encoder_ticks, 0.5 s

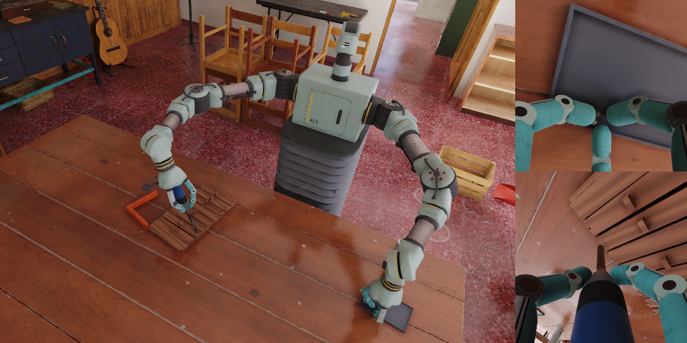R joints 89 43 -96 56 -87 88 -33, 627 -302 124, 7 46 -89, -96 -22 -19, 21, tips 0 -19 146, 17 9 146, -17 8 146. L joints 91 39 -124 57 -90 73 125, 596 395 6, 0 0 -100, -67 75 0, 13, tips 0 14 133, 13 -7 133, -13 -7 132. Torso joints 314. Base. Camera 1290 244 997, -71 -30 -64, -45 89 8
3056,2535,953,2684,1063,3051,1668,21,0,-19,146,17,9,146,-17,8,146,3082,2488,632,2701,1023,2884,3469,13,0,14,133,13,-7,133,-13,-7,132,314,0,0,2048

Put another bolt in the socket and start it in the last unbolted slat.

3056,2533,953,2681,1063,3053,1666,6,-2,0,136,-12,-6,126,12,-6,125,3078,2487,633,2698,1023,2881,3469,2,0,7,133,7,-4,132,-11,-6,133,314,0,0,2048
